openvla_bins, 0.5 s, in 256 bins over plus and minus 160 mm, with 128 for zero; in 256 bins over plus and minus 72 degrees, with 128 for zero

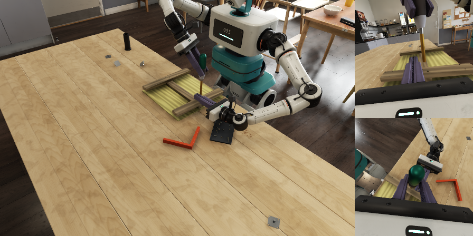R 119 -215 1209, 54 80 28, -50 57 -65, 32. L 97 -103 1272, -66 -46 59, 75 -43 50, 2. Base. Camera 839, -1 -76 -65

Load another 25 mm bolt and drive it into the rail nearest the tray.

111 118 99 128 148 146 0 128 128 128 128 128 128 0 128 128 128
